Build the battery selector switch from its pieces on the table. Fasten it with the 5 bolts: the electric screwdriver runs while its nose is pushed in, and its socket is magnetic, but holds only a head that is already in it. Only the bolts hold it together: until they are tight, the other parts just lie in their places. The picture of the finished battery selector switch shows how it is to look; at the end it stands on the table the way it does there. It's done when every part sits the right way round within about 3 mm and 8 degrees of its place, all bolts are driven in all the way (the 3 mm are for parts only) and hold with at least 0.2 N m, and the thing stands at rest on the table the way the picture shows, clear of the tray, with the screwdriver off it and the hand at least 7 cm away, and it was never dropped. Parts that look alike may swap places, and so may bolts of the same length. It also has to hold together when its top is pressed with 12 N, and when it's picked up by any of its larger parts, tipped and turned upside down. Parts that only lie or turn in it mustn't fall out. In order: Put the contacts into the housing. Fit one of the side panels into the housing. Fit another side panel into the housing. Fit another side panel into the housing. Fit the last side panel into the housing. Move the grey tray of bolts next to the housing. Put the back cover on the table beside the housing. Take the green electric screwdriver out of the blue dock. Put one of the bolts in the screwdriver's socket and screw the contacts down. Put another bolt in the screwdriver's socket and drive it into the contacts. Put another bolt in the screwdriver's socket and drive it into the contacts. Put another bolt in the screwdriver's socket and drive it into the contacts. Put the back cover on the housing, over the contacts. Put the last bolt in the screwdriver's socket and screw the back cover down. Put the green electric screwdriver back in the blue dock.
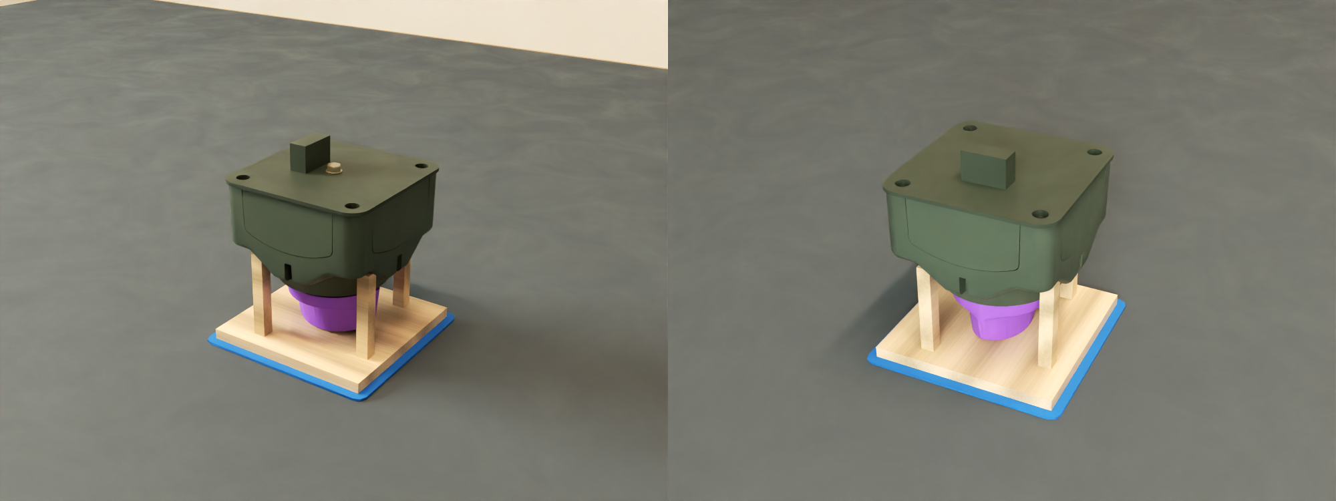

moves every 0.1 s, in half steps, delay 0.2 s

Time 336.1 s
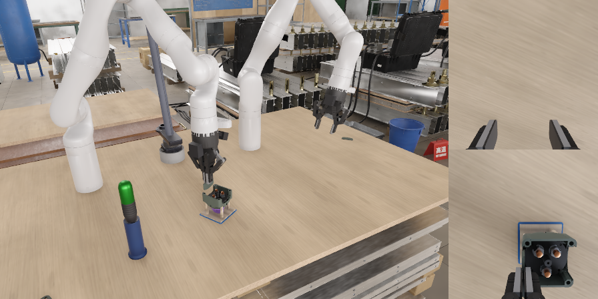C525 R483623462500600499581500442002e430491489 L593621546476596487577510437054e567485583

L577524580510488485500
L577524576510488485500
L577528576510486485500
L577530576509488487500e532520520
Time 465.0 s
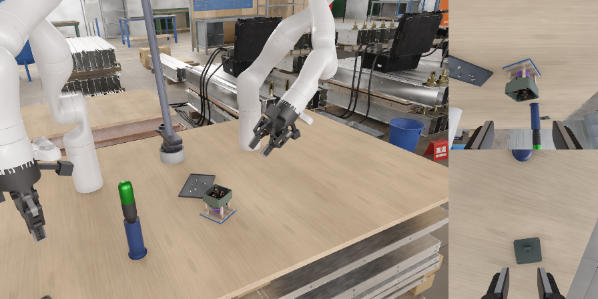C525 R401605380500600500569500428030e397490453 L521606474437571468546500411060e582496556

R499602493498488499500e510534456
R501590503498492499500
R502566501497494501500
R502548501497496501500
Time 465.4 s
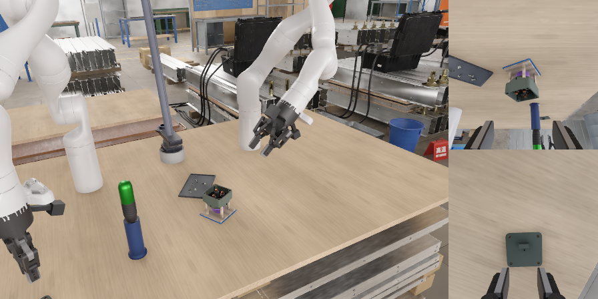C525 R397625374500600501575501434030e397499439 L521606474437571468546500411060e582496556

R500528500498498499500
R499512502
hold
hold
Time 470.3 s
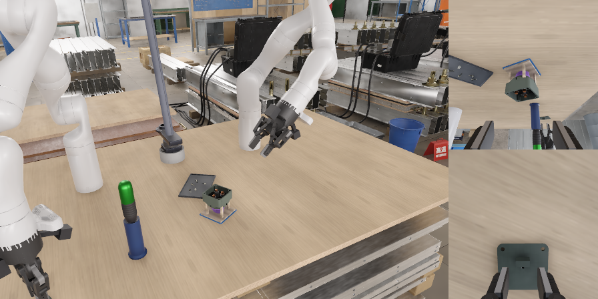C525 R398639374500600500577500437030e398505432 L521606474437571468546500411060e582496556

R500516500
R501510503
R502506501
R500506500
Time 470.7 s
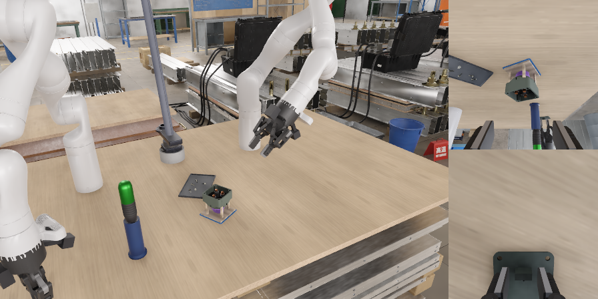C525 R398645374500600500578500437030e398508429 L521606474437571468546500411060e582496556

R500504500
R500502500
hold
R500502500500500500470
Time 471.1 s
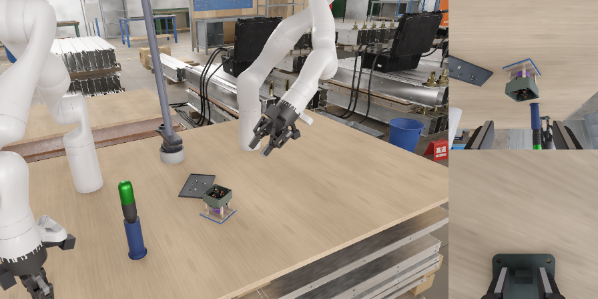C525 R398646374500600500578500437030e398508428 L521606474437571468546500411060e582496556

hold
R500500500
hold
hold
hold
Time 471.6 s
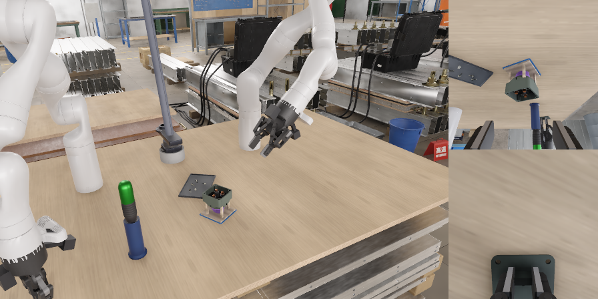C525 R398646374500600500578500437017e398509428 L521606474437571468546500411060e582496556

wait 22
R500496500
R500490500
R500480500
R500472500500502500500e508486515
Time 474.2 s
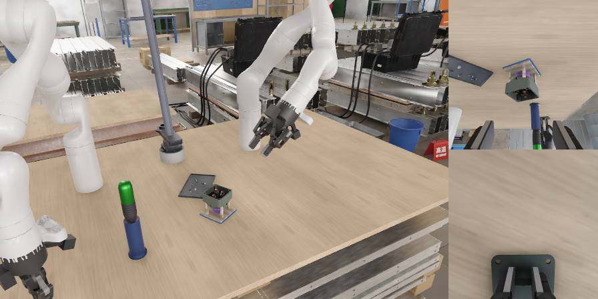C525 R398645374500600500578500437017e398508428 L521606474437571468546500411060e582496556

R503452499500506500500
R506432501500512500500
R508410502500518500500
R512402507502520501500
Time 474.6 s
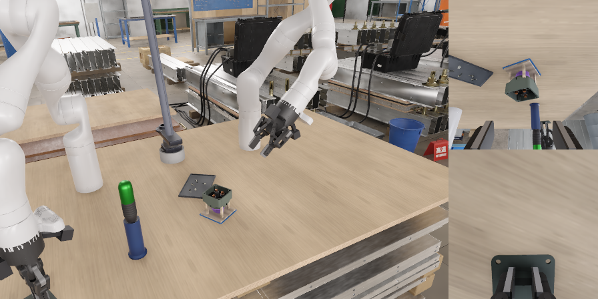C525 R398637375500600500576500435017e399505432 L521606474437571468546500411060e582496556

R522400510502524501500
R532402513502526501500
R542408516502528501500e523474551
R550412520502528501500
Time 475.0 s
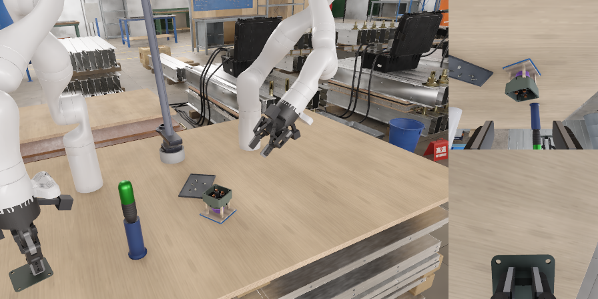C525 R403614376500600500562500422017e400495445 L521606474437571468546500411060e582496556

R564418525502530501500
R572426530500532500500
R579438534500532500500e534488543
R586448535502530501500
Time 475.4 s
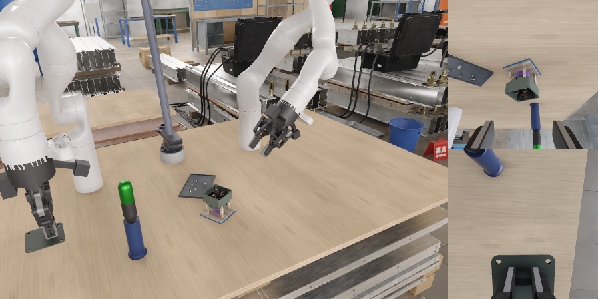C525 R413598381500600500546500411017e403491453 L521606474437571468546500411060e582496556

R592460536502530501500e545502534
R593470539500532500500
R592482541500534500500
R594486541500532500500
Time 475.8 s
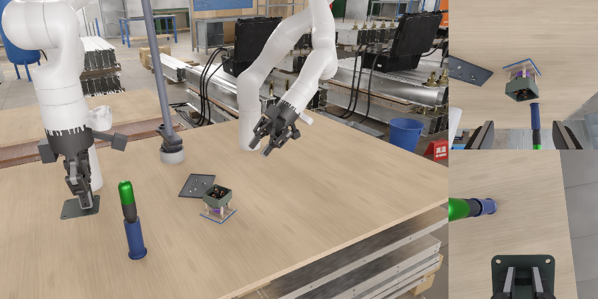C525 R431588388500600500525500403017e411490461 L521606474437571468546500411060e582496555

R595492542502532501500
R596494541500532500500
R596498541500532500500e549518522
R600500543501532498500
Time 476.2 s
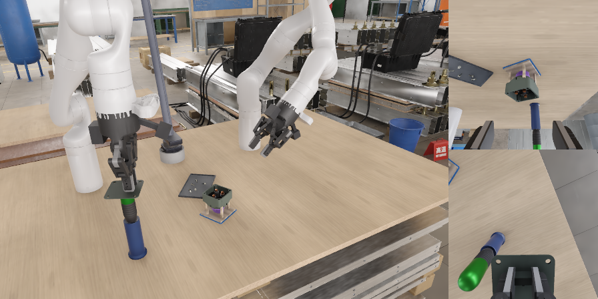C525 R451585397499600500500500400017e419491467 L521606474437571468546500411060e582496556

R600508543500532500500
R599512540500532500500
R599516540500530500500
R598518537500528500500e559540514
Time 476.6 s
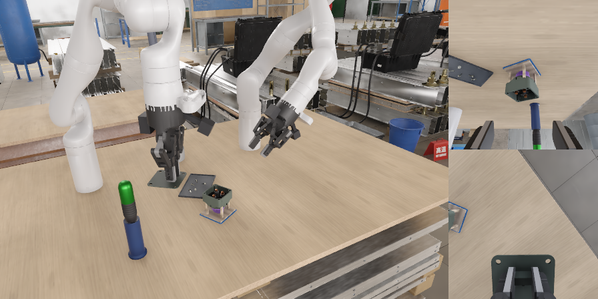C525 R474586407499600500474500404017e432497472 L521606474437571468546500411060e582496556

R597524539500528500500
R593532539501526498500
R585546537501524498500
R579560531498522499500
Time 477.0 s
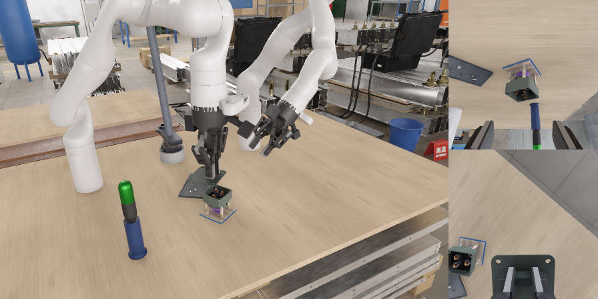C525 R492590414499600500456500410017e441504474 L521606474437571468546500411060e582496556

R562580524498518499500
R540594515499514497500e539540512
R517604507
R504608505
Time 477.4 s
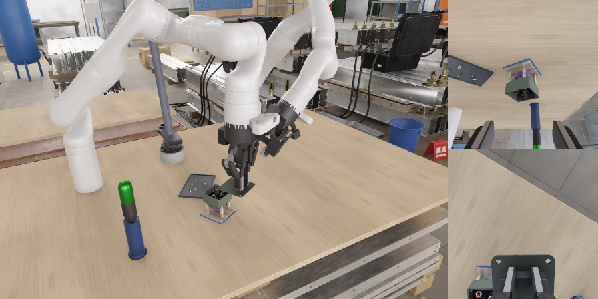C525 R507604420499600500443499417017e452514475 L521606474437571468546500411060e582496556

R498610504500500500500
R496610500
R496598498e524538497
R499582497
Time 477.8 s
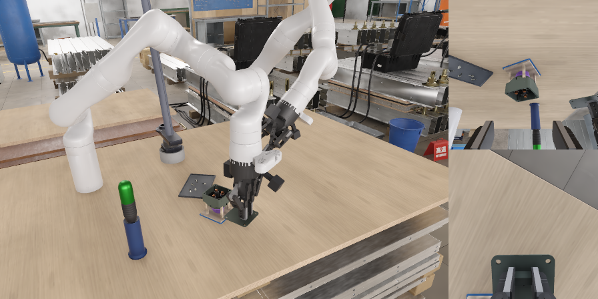C525 R508630421499600500442500419017e459524476 L521606474437571468546500411060e582496556

R502560501
R500544500
R501524498
R499510497
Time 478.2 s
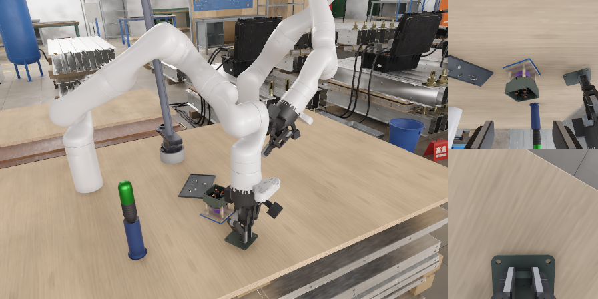C525 R508644421499600500442500419017e463530475 L521606474437571468546500411060e582496556

R498506499
R498506499
hold
R500504500
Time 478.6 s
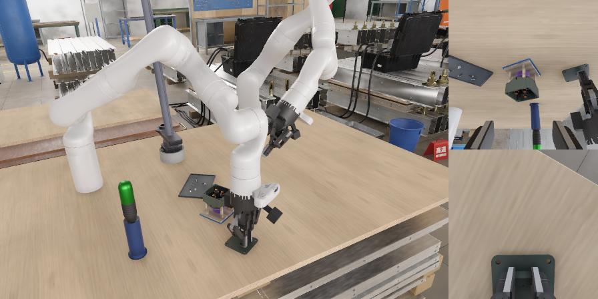C525 R508646421500600500442500419017e463531474 L521606474437571468546500411060e582496556

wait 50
R500504500500500500515
hold
hold
hold
hold
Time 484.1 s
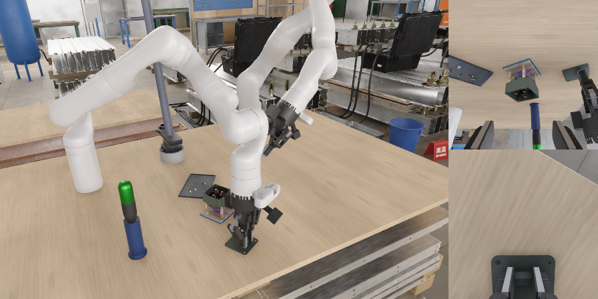C525 R508646421500600500442500419029e463531474 L521606474437571468546500411060e582496556

R500496500
R500494500
R500490500
R500486500
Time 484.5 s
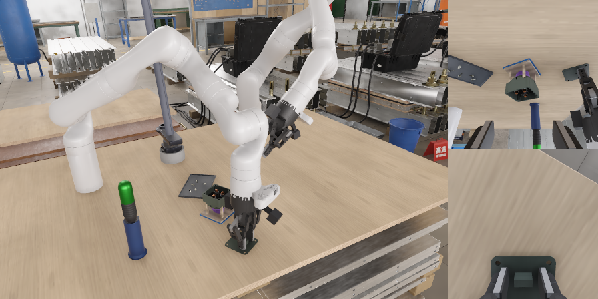C525 R508646421500600500442500419032e463531474 L521606474437571468546500411060e582496556

R501478498
R499472497500500500525
R486460497500504500500
R470448497500506500500
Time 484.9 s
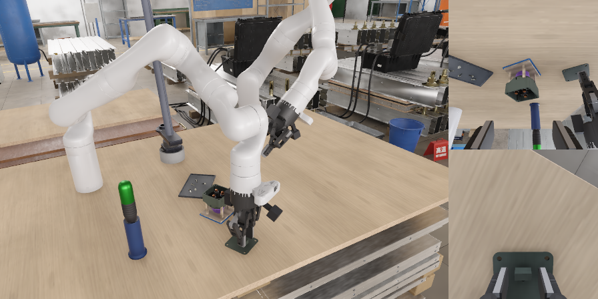C525 R508643421500600500442500419032e462529475 L521606474437571468546500411060e582496556

R451434498500510500500e469444520
R437430498500512500500
R428432498500514500500
R424434498500516500500
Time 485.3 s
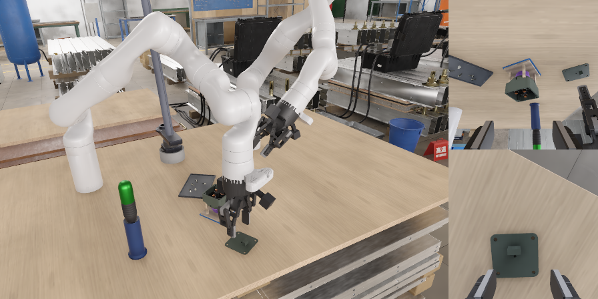C525 R502633420500600500438500421057e458521477 L521606474437571468546500411060e582496556

R421434498500516500500
R420432496501516503500
R419434495501518503500
R420436493502518501500e452456517
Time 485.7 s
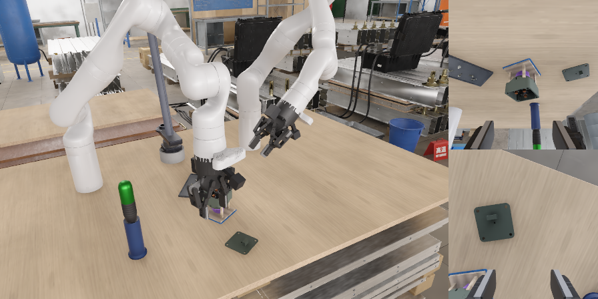C525 R485617420501600499429500430057e444504481 L521606474437571468546500411060e582496556

R420438493500518500500
R420440497501518503500
R420440496501518503500
R418442492501516503500
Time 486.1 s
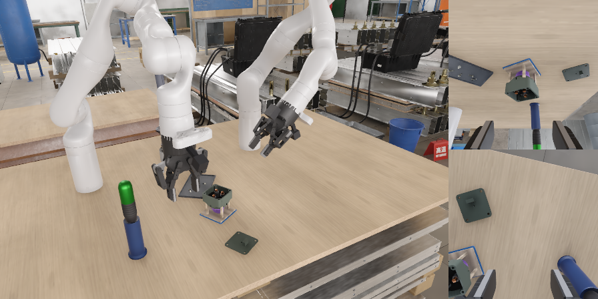C525 R468603419501600500420500440057e433494485 L521606474437571468546500411060e582496556

R416444491500514500500
R417450494500514500500
R425464496499512502500
R438480496501508503500
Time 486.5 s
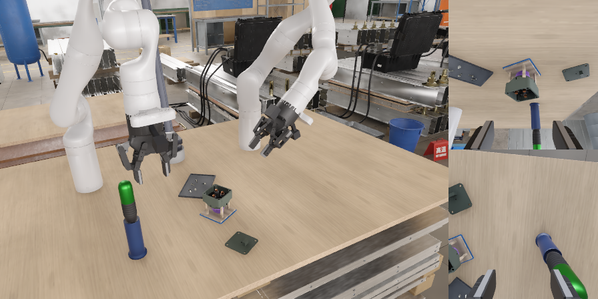C525 R452593417501600500414500448057e424488486 L521606474437571468546500411060e582496556

R457498495502506501500
R474510497e500500500
R489510499
R497504501499500502500
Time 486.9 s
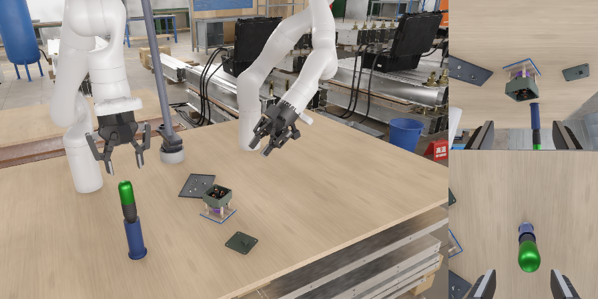C525 R439587416501600500411500454057e415484487 L521606474437571468546500411060e582496556

hold
hold
hold
hold
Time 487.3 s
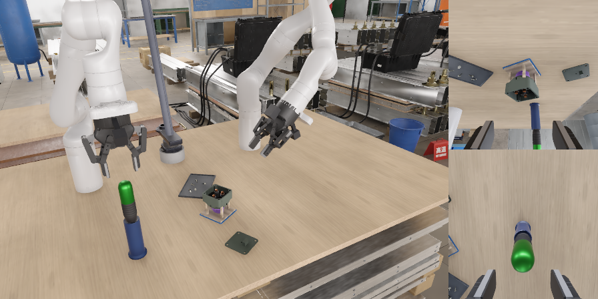C525 R438589417500600500411500455057e416484488 L521606474437571468546500411060e582496556

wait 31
R500506500
R500524500
R500544500
R500560500
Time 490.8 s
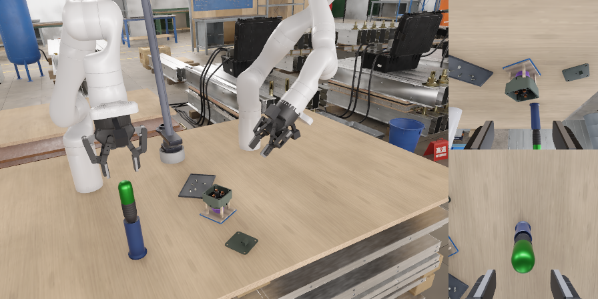C525 R438590416500600500411500455057e416484488 L521606474437571468546500411060e582496556

R498562499
R499550502
R500532500
R501518498
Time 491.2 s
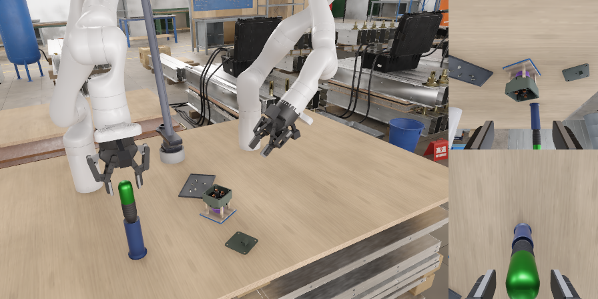C525 R438602416500600500411500455057e420487485 L521606474437571468546500411060e582496556

R500510500
R502506501
R500506500
hold
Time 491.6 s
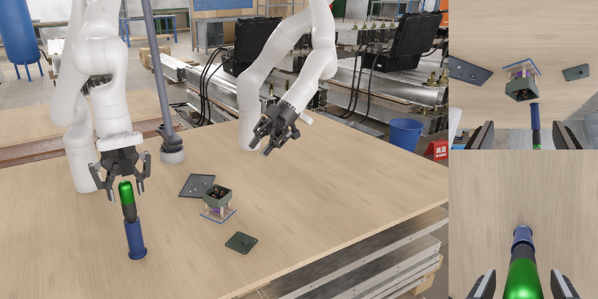C525 R438606416500600500411500455057e422488483 L521606474437571468546500411060e582496556

R500502500
R500500500500500500460
R500500500500500500460
R501500498500500500460
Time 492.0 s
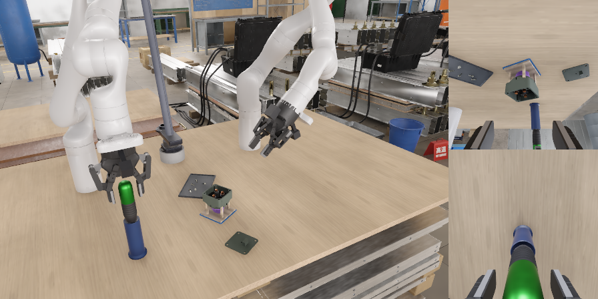C525 R438606416500600500411500455056e422488483 L521606474437571468546500411060e582496556

R501500498500500500462
hold
hold
R500500500
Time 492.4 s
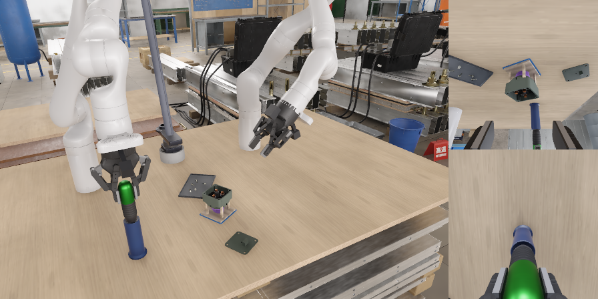C525 R438606416500600500411500455032e422488483 L521606474437571468546500411060e582496556

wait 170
L497502501498502499460
R500498500 L483508507495508493460e499500497
R500492500 L467516514490516485460
R500484500 L452522517486528476460
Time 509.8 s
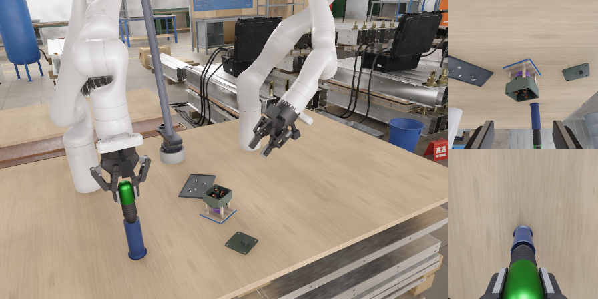C525 R438606416500600500411500455032e422488483 L520607474437571468545499411060e582496556

R502474501 L446528521481536467476
R502466501 L438530521480542462500
R500460500 L440530522480546462500
R498450499e486492513 L444528520482550461500
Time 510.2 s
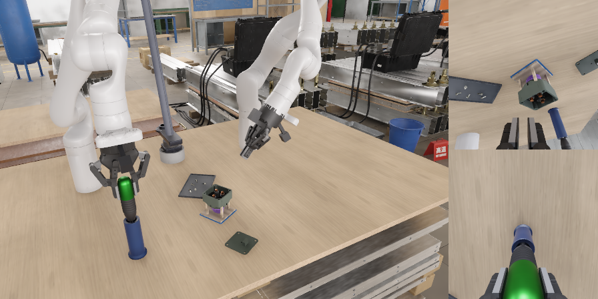C525 R438603417500600500411500455032e421487484 L510612478445579472522482404008e577494551

R500442500 L448528520484552462500
R502436501 L450526521486552463500
R502432501 L452526522490552465500
R502426501 L450524521490552467500
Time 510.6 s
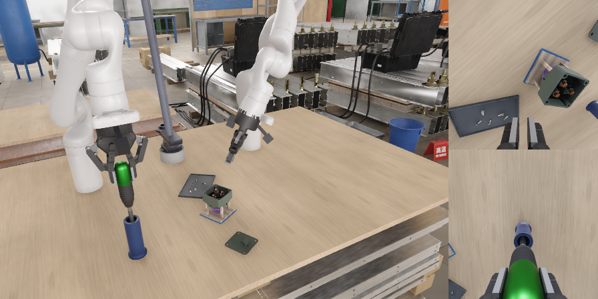C525 R438590417500600499411500455032e416484488 L497619482461590480474469409008e555487540

R500424500 L451526519492552468500
R501440510501504494500 L449528518496554470500
R505466525503508486500 L447530519498556470500
R508490536505510478500 L444534520501558469500e410516451
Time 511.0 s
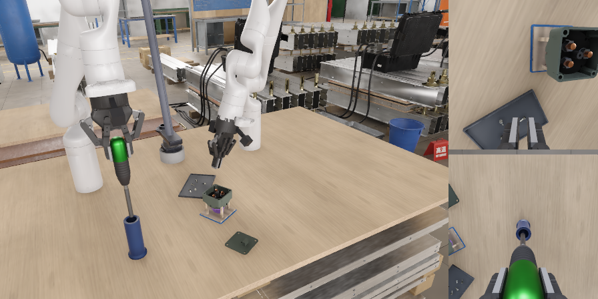C525 R438576417501600500410501456032e410481490 L486625486475596488435474428008e537485532

R509502539508514473500 L441536520500558470500
R509508539509516471500 L445538518503552474500
R509510539509516471500 L451536515504546480500
R508512541509514471500 L465532510506534485500
